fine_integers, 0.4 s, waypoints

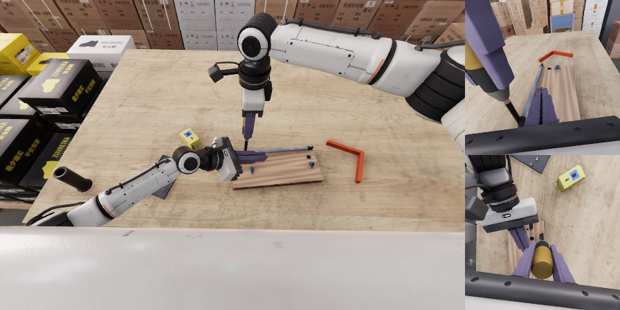R 495 -40 162, 0 0 -100, 100 0 0, 34. L 451 -94 68, 31 -84 -44, -94 -35 0, 2. Base. Camera 138 1 594, 52 1 -86, 1 -100 0
49496,-4018,16167,22225,22174,52,3389,45121,-9373,6839,18480,-12905,11490,193,0,0,0

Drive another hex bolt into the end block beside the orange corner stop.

49461,-4048,16168,22230,22179,-20,2425,43921,-13374,4473,19972,-11203,12596,288,-5,-2,1
